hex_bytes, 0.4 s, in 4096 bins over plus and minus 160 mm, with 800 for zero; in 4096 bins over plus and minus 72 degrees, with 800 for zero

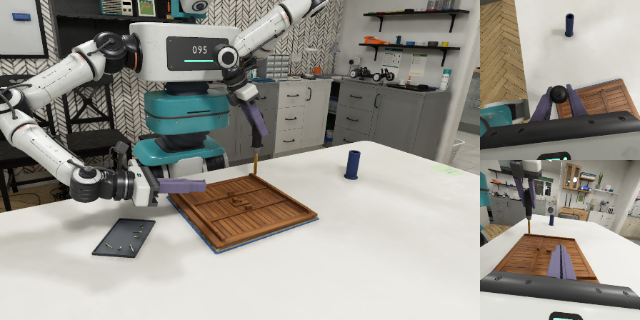R -88 351 744, 89 19 43, 43 0 -90, 2. L 74 276 1011, 44 87 21, 43 0 -90, 34. Base. Camera 457, 1 35 94, 100 -3 0

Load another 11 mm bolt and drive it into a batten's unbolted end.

800800800800800800FFF7F7803803800800800FF1800800800
